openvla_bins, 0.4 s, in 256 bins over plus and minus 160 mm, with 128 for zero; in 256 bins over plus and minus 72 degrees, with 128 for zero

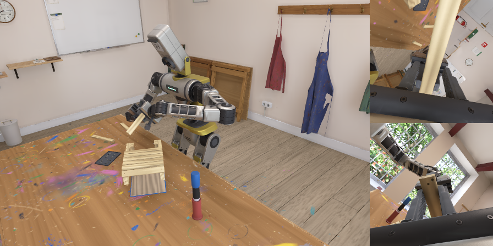R -208 -65 1424, 54 -11 -83, -66 -66 -34, 27. L -218 -38 1394, -54 12 83, -67 -66 -34, 46. Base. Camera 868, -6 -91 -42

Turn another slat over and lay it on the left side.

128 128 128 128 128 128 0 128 128 129 128 128 128 14 128 128 128
